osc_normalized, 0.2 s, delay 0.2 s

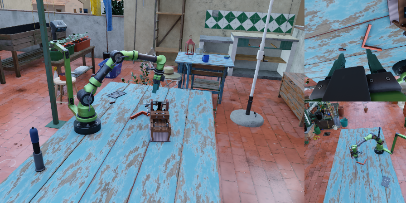R 497 -39 188, -8 13 -99, -75 -66 -3, 62. Camera -461 -1364 811, 53 75 -40, 83 -56 4

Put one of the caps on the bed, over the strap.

[0.038, 0.194, -0.199, 0.034, 0.043, -0.101, -0.32]
